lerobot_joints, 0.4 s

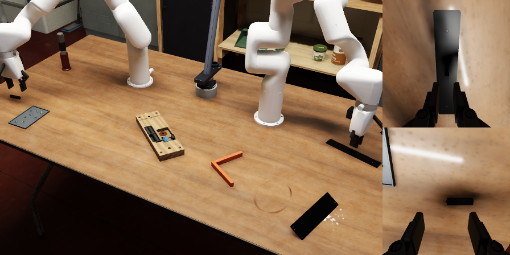R joints -42 27 -4 107 2 46 -55, 452 -721 75, -1 0 -100, 15 -99 0, 62. L joints -22 -2 -58 149 -3 32 -3, 123 695 65, 0 0 -100, 96 -27 0, 20. Camera 1548 772 1049, -71 -39 -58, -48 88 0
{"right_j1.pos": -41.6, "right_j2.pos": 27.0, "right_j3.pos": -3.5, "right_j4.pos": 107.3, "right_j5.pos": 1.7, "right_j6.pos": 46.1, "right_j7.pos": -54.5, "right_grip.pos": 70, "left_j1.pos": -22.1, "left_j2.pos": -2.1, "left_j3.pos": -58.4, "left_j4.pos": 149.2, "left_j5.pos": -3.4, "left_j6.pos": 31.7, "left_j7.pos": -3.5, "left_grip.pos": 23}

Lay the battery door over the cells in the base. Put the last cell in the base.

{"right_j1.pos": -41.6, "right_j2.pos": 27.5, "right_j3.pos": -3.5, "right_j4.pos": 107.5, "right_j5.pos": 1.7, "right_j6.pos": 45.1, "right_j7.pos": -54.4, "right_grip.pos": 70, "left_j1.pos": -22.1, "left_j2.pos": -2.1, "left_j3.pos": -58.4, "left_j4.pos": 149.3, "left_j5.pos": -3.5, "left_j6.pos": 31.7, "left_j7.pos": -3.4, "left_grip.pos": 23}
